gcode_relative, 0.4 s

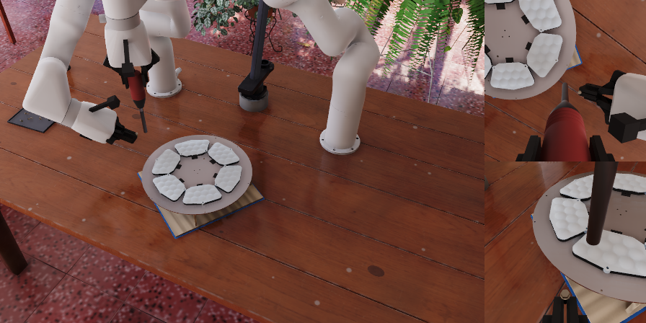R 433 -196 118, -43 71 -56, 87 50 -3, 2. L 421 -137 328, 0 0 -100, 57 -82 0, 36. Camera 1195 552 1015, -64 -32 -70, -44 90 0

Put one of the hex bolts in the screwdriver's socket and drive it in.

T1 G91 G1 X0.3 Y18.5 Z0.9 A3.2 B0.3 C0.3 S0.0
T2 G91 G1 X-4.4 Y-4.3 Z-3.7 A0.0 B-0.1 C-3.7 S0.0
